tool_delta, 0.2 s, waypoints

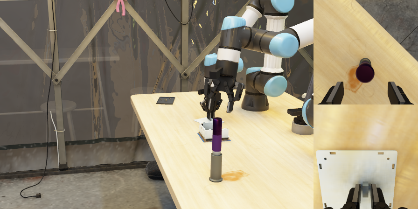R 266 620 2026, 0 100 0, 84 0 54, 14. L 211 389 1374, -16 96 -22, -82 -1 57, 61. Camera 656, 0 27 96, 100 1 0

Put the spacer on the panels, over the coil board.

R499501504500500500500 L500500500
